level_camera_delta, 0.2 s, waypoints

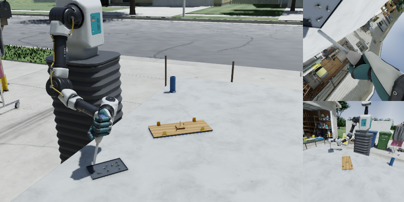R -245 498 1000, -65 -11 -75, 72 23 -65, 0, tips 36 63 103, 20 35 70, 6 34 70, -9 31 65, -22 30 63. Base. Camera 692, 0 35 94, 100 1 0

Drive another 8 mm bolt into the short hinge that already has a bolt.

R502503501500499499500t499502499i502510485m500511492r498513490l500509482 B500500500
